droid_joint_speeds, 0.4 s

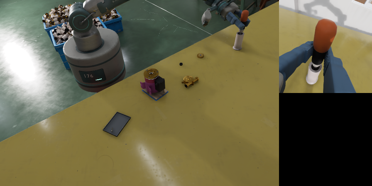R joints -101 69 50 -81 65 -65, 87 845 148, 82 47 -33, 50 -87 -1, 28. Torso joints 109. Base. Camera 1142 394 781, -70 -10 -71, -1 99 -13

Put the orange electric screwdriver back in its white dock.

[0.00, 0.01, -0.01, 0.00, 0.00, 0.01, 1.00, 0.000, 0.000, 0.000, 0.000]
